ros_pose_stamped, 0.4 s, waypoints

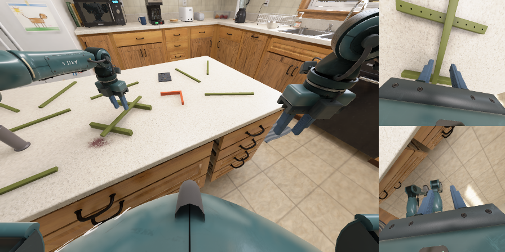R 345 -265 179, 0 0 -100, 0 -100 0, 40. L 592 319 75, 0 -1 -100, -24 -97 1, 40. Base. Head 0 45. Camera 111 0 426, 71 0 -71, 0 -100 0
right_pose: {position: {x: 0.3451, y: -0.2649, z: 0.1788}, orientation: {x: -1.000, y: 0.002, z: -0.002, w: 0.001}}
right_gripper: {position: 0.0398}
left_pose: {position: {x: 0.5920, y: 0.3185, z: 0.0753}, orientation: {x: 0.992, y: -0.123, z: -0.001, w: 0.003}}
left_gripper: {position: 0.0402}
base: {forward: 0.0000, left: 0.0000, turn_left: 0.000}
head: {pan: 0.001, tilt: 0.784}

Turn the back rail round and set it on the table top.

right_pose: {position: {x: 0.3448, y: -0.2648, z: 0.1788}, orientation: {x: -1.000, y: 0.002, z: -0.001, w: 0.002}}
left_pose: {position: {x: 0.6022, y: 0.3208, z: 0.0721}, orientation: {x: 0.992, y: -0.123, z: 0.003, w: 0.002}}
head: {pan: -0.001, tilt: 0.784}
